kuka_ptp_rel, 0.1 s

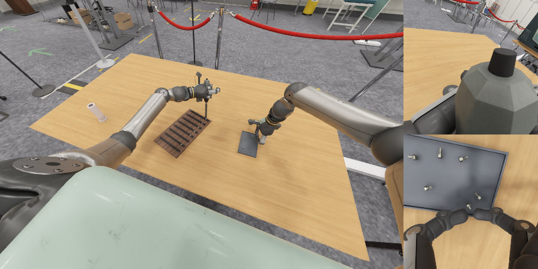R joints 82 22 -96 69 -73 1 121, 612 -113 17, 0 13 -99, 96 27 3, 6, tips 0 -13 129, 23 102 129, 0 11 131, -23 102 129. L joints 32 30 -18 75 -42 7 142, 760 163 157, 69 -71 -16, -64 -69 32, 0, tips 0 -5 137, 23 33 50, 0 16 75, -23 33 49. Torso joints 682. Base. Head 20 55. Camera 124 26 638, 54 20 -82, 35 -94 0

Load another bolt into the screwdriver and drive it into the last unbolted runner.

R: PTP_REL {A1 0.67, A2 -0.64, A3 -1.62, A4 -0.80, A5 0.58, A6 1.48, A7 -1.63}
R: GRIP(6.2)
L: PTP_REL {A1 0.03, A2 0.03, A3 0.03, A4 0.08, A5 -0.04, A6 -0.06, A7 0.09}
SET_torso({t1 -0.9})
